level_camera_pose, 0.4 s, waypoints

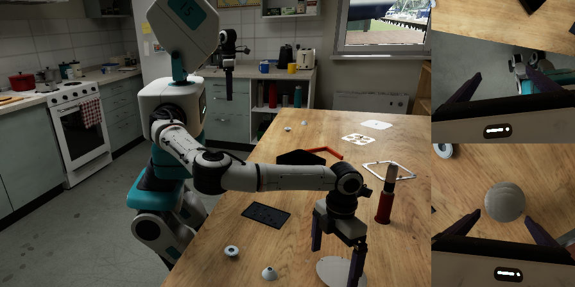R 277 605 586, 0 100 0, 33 0 -94, 128. L 51 330 1374, 0 100 0, -7 0 -100, 128. Base. Camera 650, -2 39 92, 100 5 0
R569651397500600500533500406128 L513582593500600500493500400128 B500500500

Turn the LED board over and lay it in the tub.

R570659396
